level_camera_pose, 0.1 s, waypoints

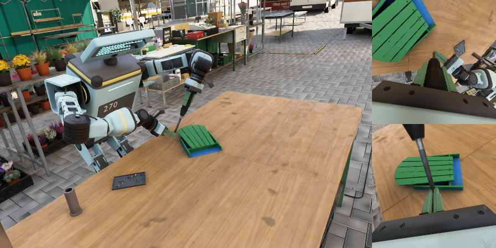R -125 617 1247, 66 65 37, 49 0 -87, 2. L -40 477 1294, -45 85 -26, -47 -47 -75, 33. Base. Camera 1484, -4 41 91, 100 9 0
R469654562566565537549500413002 L490619574455585474453453425033 B500500500

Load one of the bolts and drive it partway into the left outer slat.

R469654562566565538549500413000 L490620573456586475452454425000
